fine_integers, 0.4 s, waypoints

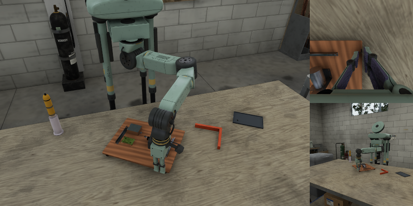R 823 -27 39, 0 0 -100, 80 -60 0, 14. Base. Camera 1392 -207 779, -78 22 -58, 28 96 -1
82335,-2678,3950,28079,14005,-30,1367,0,0,0

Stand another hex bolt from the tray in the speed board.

82616,-2263,4225,28205,14225,567,1367,1,-1,0
